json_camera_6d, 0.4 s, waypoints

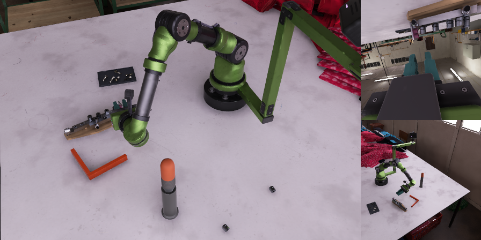R -198 -48 1138, -35 -40 85, -93 26 -26, 18. Camera 858, -1 -71 -70
{"arm": {"position": [-0.198, -0.048, 1.138], "rotation": [0.120, 0.877, 0.466, -0.929, 0.265, -0.258], "gripper": 0.018}}

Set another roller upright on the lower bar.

{"arm": {"position": [-0.142, -0.032, 1.105], "rotation": [-0.035, 0.970, 0.241, -0.997, -0.052, 0.065], "gripper": 0.024}}
